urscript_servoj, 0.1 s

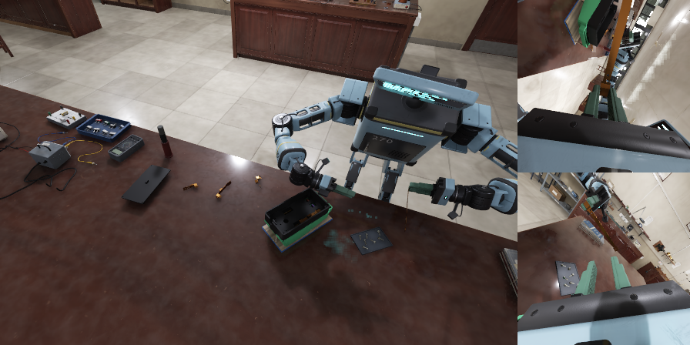R joints 101 55 -74 94 -20 53 37, 541 -139 235, 0 99 -12, 53 10 84, 28. L joints 108 61 -82 123 -30 32 31, 427 73 252, -1 -98 -20, 19 -20 96, 16. Torso joints 359. Base. Camera 1272 -223 1009, -65 -26 -72, -39 92 1
servoj([1.7580, 0.9557, -1.2959, 1.6325, -0.3484, 0.9261, 0.6503]) # right
rq_move(191) # right
servoj([1.8800, 1.0734, -1.4271, 2.1459, -0.5211, 0.5559, 0.5431]) # left
rq_move(219) # left
set_torso([0.359])
set_base([0.000, 0.000, 0.0000])

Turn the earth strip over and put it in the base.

servoj([1.7506, 0.9184, -1.3158, 1.6511, -0.3140, 0.8653, 0.5804]) # right
servoj([1.7770, 0.9775, -1.3511, 2.1368, -0.3638, 0.4501, 0.5633]) # left
rq_move(228) # left
set_torso([0.360])
